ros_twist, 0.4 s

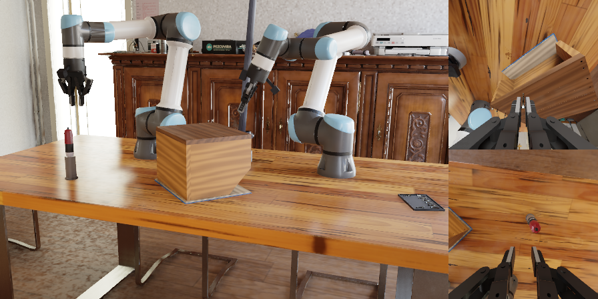R 480 -482 302, 0 0 -100, 11 -99 0, 27. L 311 106 288, 7 -40 -92, 99 17 1, 6. Camera 1868 603 491, -92 -33 -22, -34 94 0

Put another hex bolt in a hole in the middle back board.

right_twist: {linear: {x: 0.000, y: 0.000, z: 0.000}, angular: {x: 0.00, y: 0.00, z: 0.00}}
right_gripper: {position: 0.027}
left_twist: {linear: {x: -0.007, y: -0.232, z: 0.061}, angular: {x: -0.46, y: -0.07, z: -0.07}}
left_gripper: {position: 0.000}
